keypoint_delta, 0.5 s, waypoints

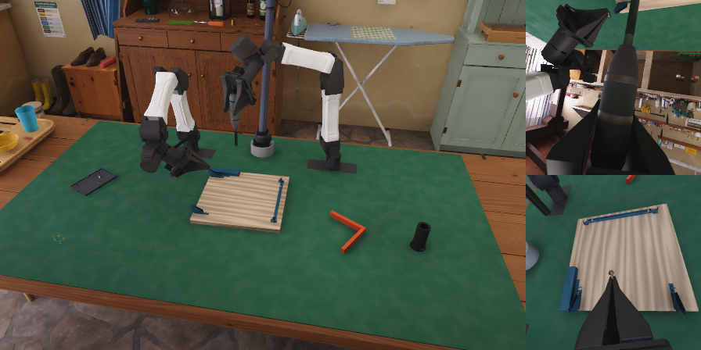R -193 775 1143, 76 65 2, -2 6 -100, 1. L -105 589 1190, -51 47 -72, 81 0 -58, 35. Camera 916, 0 58 82, 100 0 0

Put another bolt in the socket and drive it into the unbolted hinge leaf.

R567505535517462536525460546 L500500500492500506508500494
